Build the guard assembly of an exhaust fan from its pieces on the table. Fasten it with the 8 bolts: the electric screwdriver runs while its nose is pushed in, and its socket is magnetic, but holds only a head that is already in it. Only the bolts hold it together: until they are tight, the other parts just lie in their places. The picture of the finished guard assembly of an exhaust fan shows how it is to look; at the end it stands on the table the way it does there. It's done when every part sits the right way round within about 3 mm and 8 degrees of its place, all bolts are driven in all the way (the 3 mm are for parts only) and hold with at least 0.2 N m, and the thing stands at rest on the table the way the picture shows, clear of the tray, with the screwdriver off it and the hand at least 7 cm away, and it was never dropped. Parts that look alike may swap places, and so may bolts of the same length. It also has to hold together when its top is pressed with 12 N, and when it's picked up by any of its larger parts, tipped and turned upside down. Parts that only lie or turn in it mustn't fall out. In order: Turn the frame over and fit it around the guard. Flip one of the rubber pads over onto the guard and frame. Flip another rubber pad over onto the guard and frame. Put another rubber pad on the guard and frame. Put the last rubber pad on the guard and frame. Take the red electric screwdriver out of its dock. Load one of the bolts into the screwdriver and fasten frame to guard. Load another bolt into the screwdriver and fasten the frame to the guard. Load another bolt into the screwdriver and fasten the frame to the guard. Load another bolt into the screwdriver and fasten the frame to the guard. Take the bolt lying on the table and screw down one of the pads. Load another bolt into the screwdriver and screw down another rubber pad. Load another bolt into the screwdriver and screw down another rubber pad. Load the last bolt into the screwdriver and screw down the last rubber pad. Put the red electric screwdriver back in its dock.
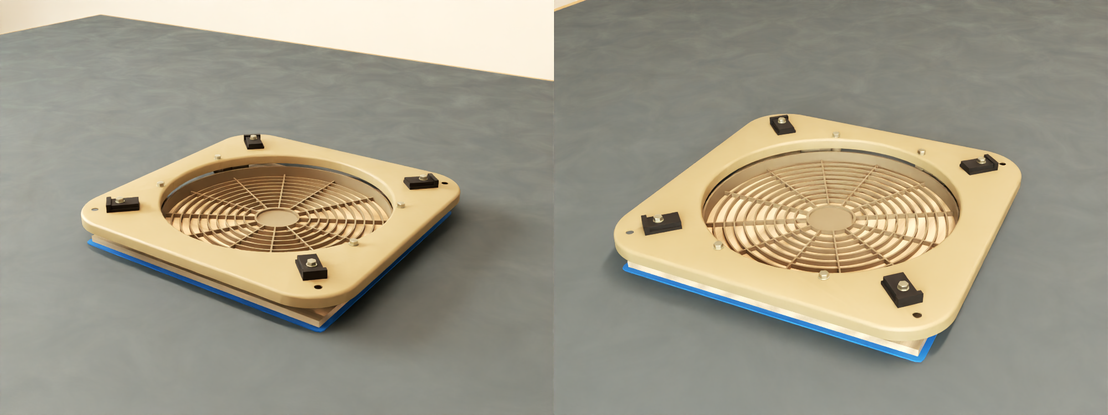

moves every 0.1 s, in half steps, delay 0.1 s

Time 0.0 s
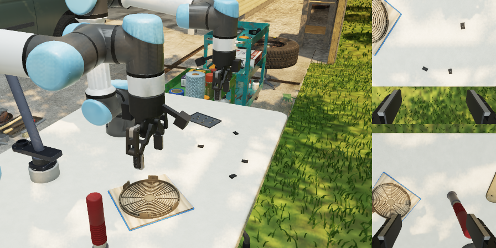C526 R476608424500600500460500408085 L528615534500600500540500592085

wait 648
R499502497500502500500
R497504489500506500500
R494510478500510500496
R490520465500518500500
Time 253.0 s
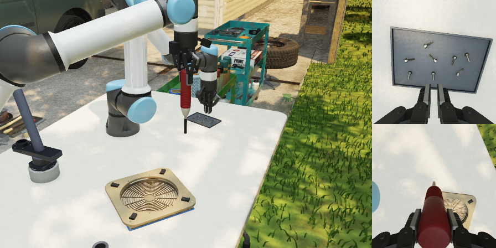C526 R497600532500600501557500418036 L525676640501600502417500555009

L500522500
L500522500500498500500
L500516500
L498510499
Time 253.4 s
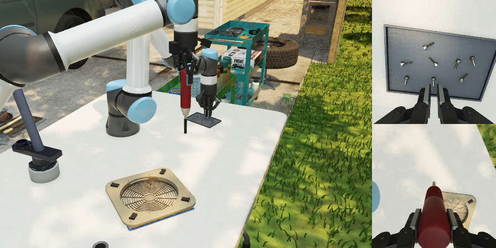C526 R497600532500600501557500418036 L525680640501600502416500554009

L498508499
hold
L501502498500500500491
hold
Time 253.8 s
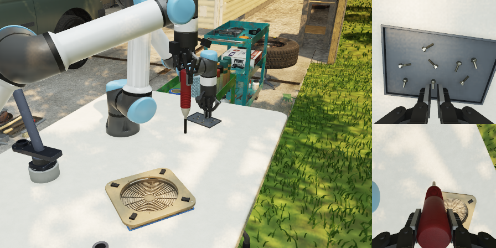C526 R497600532500600501557500418036 L525681639501600502416500554006

L502498501
L500502500
L500504500
hold
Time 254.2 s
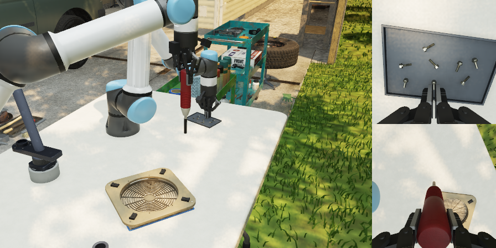C526 R497600532500600501557500418036 L525681639501600502416500554002

hold
L500500500
L500496500
L500490500
L498482499
L497484501
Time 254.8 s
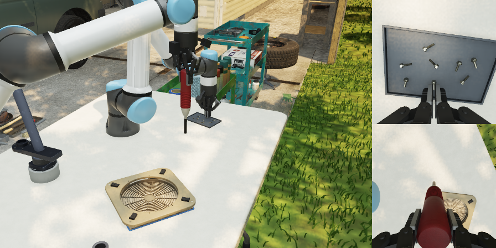C526 R497600532500600501557500418036 L525680639501600502416500554002

L499492502
hold
hold
hold
hold
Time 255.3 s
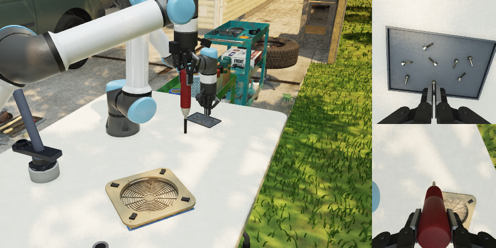C526 R497600532500600501557500418036 L524678639501600502416500554002

hold
L501494498
L501484498
L497476485495500502500
L491476463487498507500
L484482438479498513500
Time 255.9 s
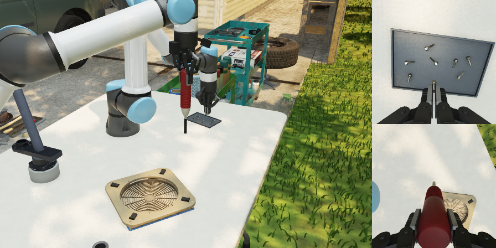C526 R497600532500600501557500418036 L524674637500600499416501554002

L477486418470498517500
L474488403464496519500
L474490396461496520500
L474490396463496521500
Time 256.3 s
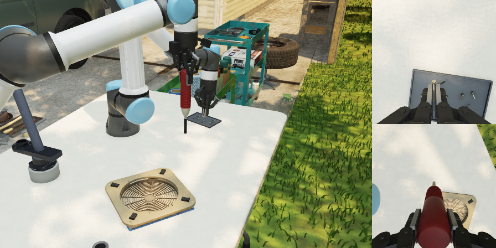C526 R497600532500600501557500418036 L519671618489597478414502552002

L470488394461496520500
L469488393461496520500
L471488396461496520500
L473488397461496520500
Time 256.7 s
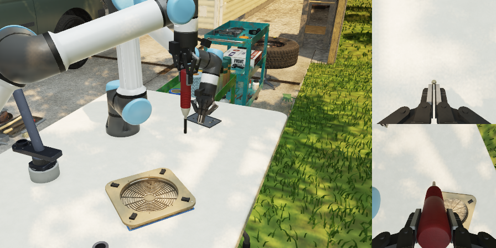C526 R497600532500600501557500418036 L513669594476585453413503549002

L474490400461494520500
L474490400463494521500
L474488400461496520500
L474486400461496520500
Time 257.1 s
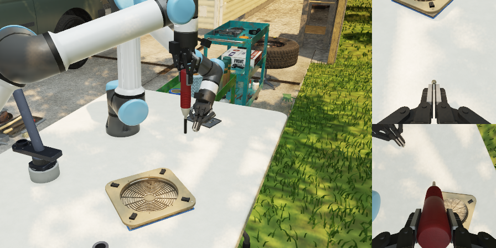C526 R497600532501600501557500418036 L507666572467565432411502545002

L475488401461494520500
L474488403463494521500
L473490405463494521500
L476490413465496517500
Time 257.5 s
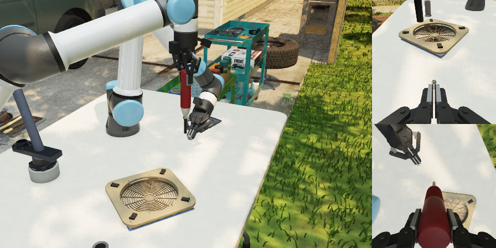C526 R497600532501600501557500418036 L501664550461539417409501542002

L481492425469496515500
L486494444478496511500
L490496465486496508500
L496498482
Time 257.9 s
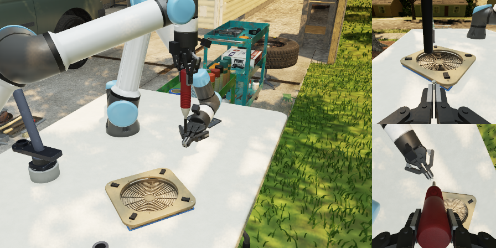C526 R497600532500600501557500418036 L497662535460519410408500540002

hold
hold
hold
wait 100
R500498500500506500500
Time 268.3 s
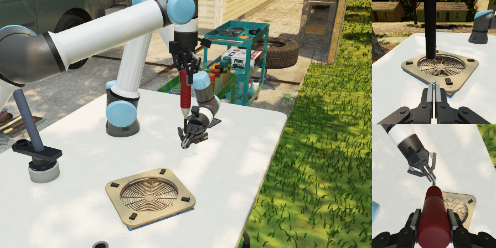C526 R497600532500600501557500418036 L497662534461517409408500539002

R500500500500514500500
R499502497500530500500
R499502497500544500500
R499504497500554500500
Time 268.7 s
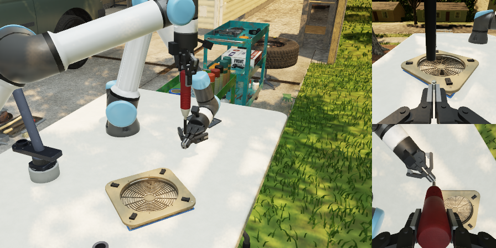C526 R497600532501600501538500407036 L497662534461517409408500539002

R498506496500562500500
R498506496500566500500
R499506497500566500500
R499508497500566500500
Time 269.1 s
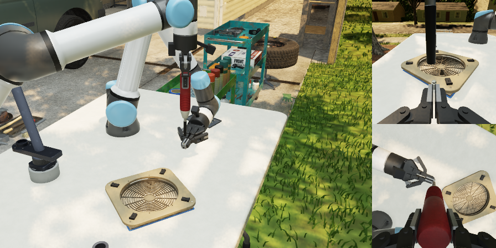C526 R497602531501600500489500401036 L497662534461517409408500539002

R499508497500564500500
R499506497500566500500
R499508497500566500500
R499504497500560500500
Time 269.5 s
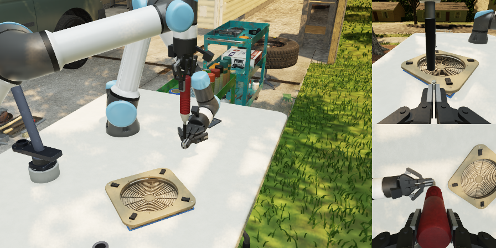C526 R496605531501600500442501418036 L497662534461517409408500539002

R499504497500552500500
R501504498500536500500
R500502500500522500500
R500500500500510500500
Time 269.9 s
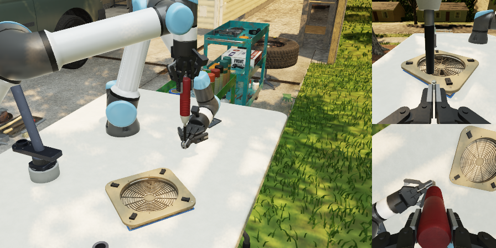C526 R497606530501600500421501439036 L497662534461517409408500539002

hold
R500496500500500500500
hold
hold
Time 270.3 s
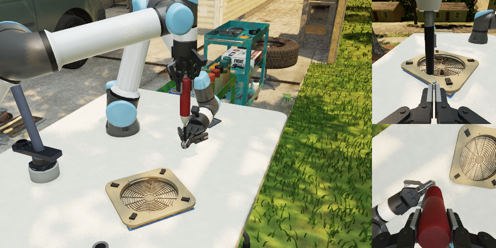C526 R497606530501600500420501440036 L497662534461517409408500539002

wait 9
R498498499
R497502501
R498506503
R497508505
R497506505 L500498500
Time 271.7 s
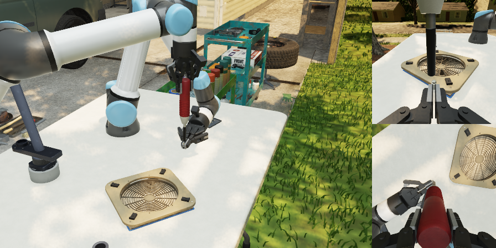C526 R496607531501600500420501440036 L497662534461517409408500539002

R498502503
R499500502
R500500500
R499500502
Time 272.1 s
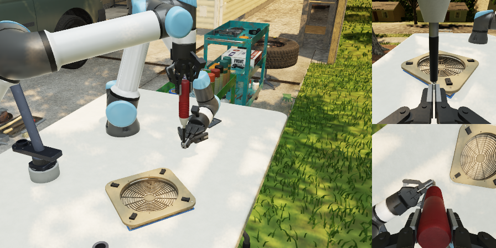C526 R496608532501600500420501440036 L497662534461517409408500539002

R499502502
R499502502
R497502498
R498502496
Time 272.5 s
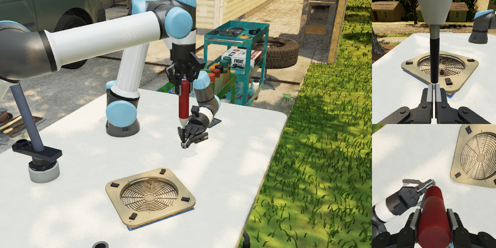C526 R496609532501600500420501440036 L497662534461517410408500539002

R500502496 L500498500497500501500
R505502496
R504502500497498501500
R502500504498492499500
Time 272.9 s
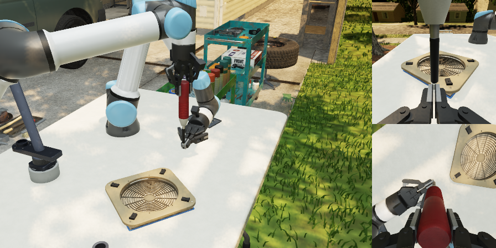C526 R496609531501600500420501440036 L497662534461517409408500539002

R500502504498476499500
R496500502500464500500
R497500501501456498500
R498500499500452500500
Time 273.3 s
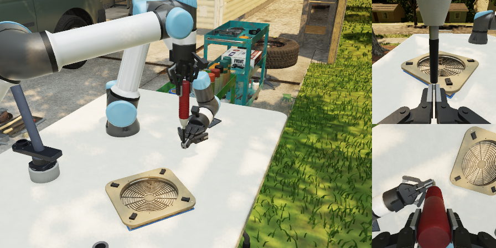C526 R496609532501600500434500425036 L497662534461517409408500540002

R501502498500452500500
R501502498500450500500
R500500500500450500500
R502500501500452500500
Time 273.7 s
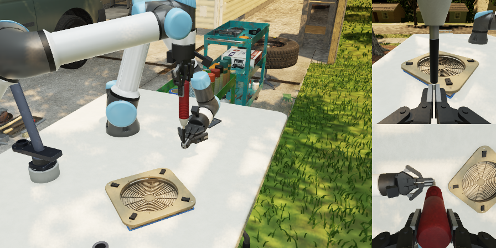C526 R496609532501600500467500406036 L497662534461517409408500539002

R500500500500452500500
R499500502500452500500
R497500501500450500500
R498500499500450500500
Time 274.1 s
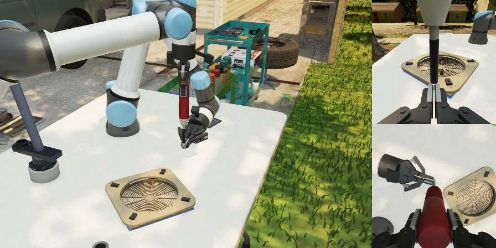C526 R495609532501600500504500400036 L497662534461516409408500540002

R499500497500450500500
R501500498500452500500
R501500498500450500500
R501500498500454500500
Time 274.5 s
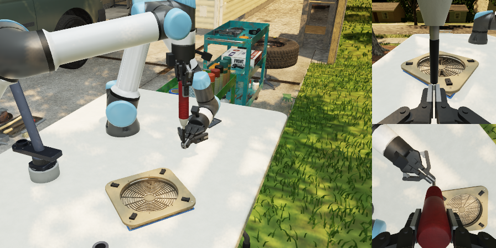C526 R495609531501600501542500409036 L497662534461516409408500539002

R500502500500472500500
hold
hold
R500500500
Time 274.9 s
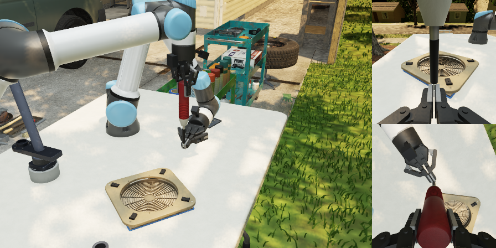C526 R495609531501600501557500418036 L497662534461517409408500540002

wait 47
R500498500
R498496499
R500498500
R499500502 L500500500
R497500501
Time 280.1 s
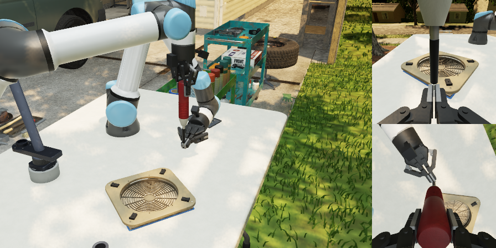C526 R495609531501600501557500418036 L497662534461516409408500540002

R497500498
R500498496
R505498496
R504500500499504502500
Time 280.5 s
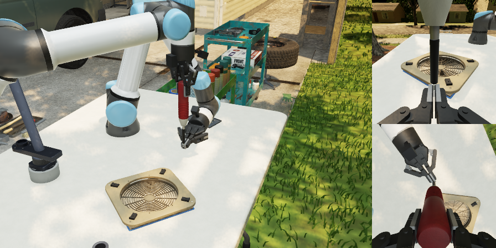C526 R495609531501600501557501418036 L497662534461516409408500539002

R504500505497512501500
R500500504498524499500
R498500503500536500500
R497500501500544500500
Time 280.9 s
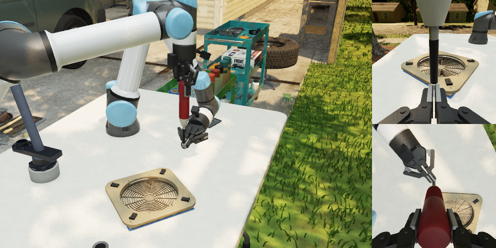C526 R496609531501600501545500411036 L497662534461516409408500540002

R498500499500548500500
R501500498500550500500
R503500499500550500500
R502498501500548500500
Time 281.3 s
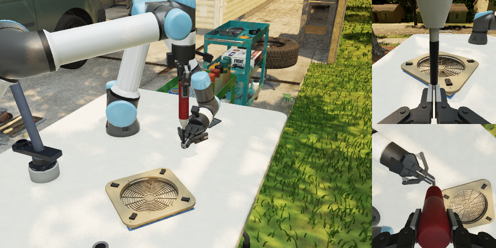C526 R496610532501600500509500400036 L497662534461516409408500540002

R502498501500548500500
R499498502500550500500
R499498502501550498500
R497498501501548498500
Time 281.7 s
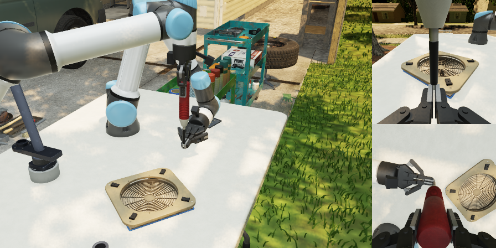C526 R496610532501600500471500404036 L497662534461516409408500540002

R500498500500548500500
R501498498500550500500
R501498498500550500500
R500498500500548500500
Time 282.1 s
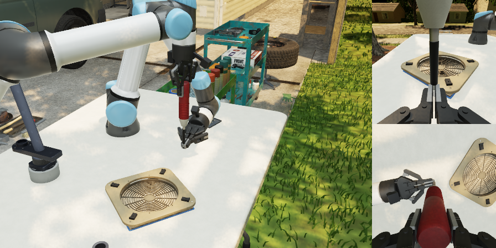C526 R496610532501600500438500422036 L497662534461516409408500540002

R500498500500544500500
R500498500500526500500
hold
hold
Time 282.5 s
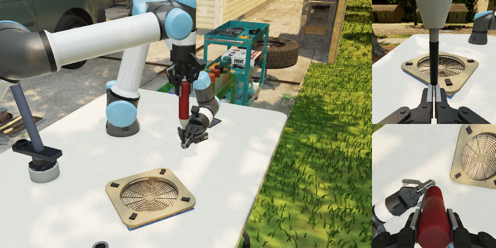C526 R496610532501600500420500440036 L497662534461516409408500540002

R500498500500500500500
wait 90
L500500500500500500514
L500500500500500500506
hold
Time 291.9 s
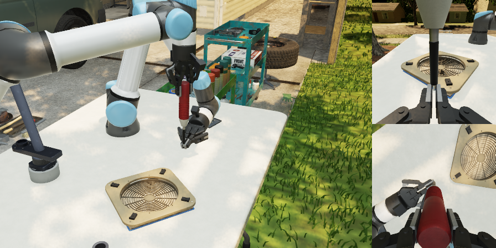C526 R496610532501600500420500440036 L497662534461516409408500540018

hold
hold
hold
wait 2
L503500506
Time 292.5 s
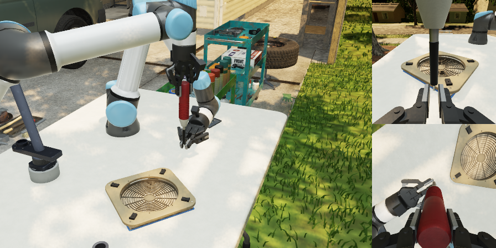C526 R496610532501600500420500440036 L497662534461516409408500540012

L507498516
R500492500 L507496520500506496500
R501482498 L504496518502516488500
R496480486500492500500 L491496504504530477503
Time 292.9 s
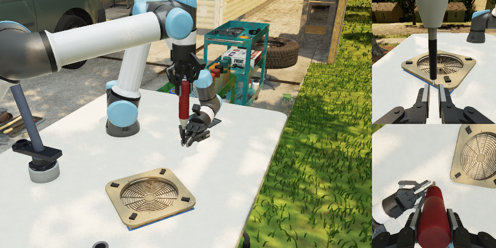C526 R496608532501600500420500440036 L498661538457519412410504544012

R489486466500480500500 L476500486505544466503
R483496445500466500500 L470502476505552459493
R475506426500452500500 L467504472504554456500
R469512413500444500500 L466506471503554458500
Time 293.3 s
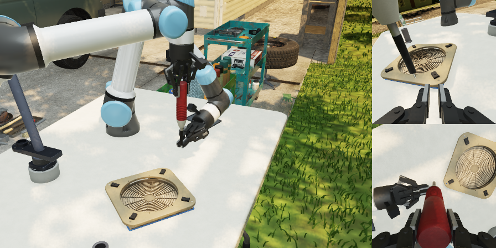C526 R492608520501600500438500422036 L492662534436537433437524574007

R466512405500440500500 L463506472503554458500
R468512402500440500500 L465504473503554458500
R467512401500440500500 L466502474501554457500
R466512402499440502500 L467502472500554456500
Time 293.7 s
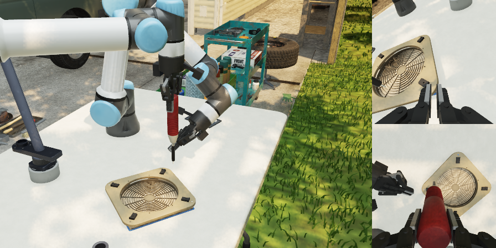C526 R485612499501600501479501402036 L484663527430560462482537591007

R466512405497438501500 L467502472500552456503
R466514405498438499500 L467502472499552458493
R464516401500438500500 L467502472497554457500
R465514407499442502500 L468502471497552457500
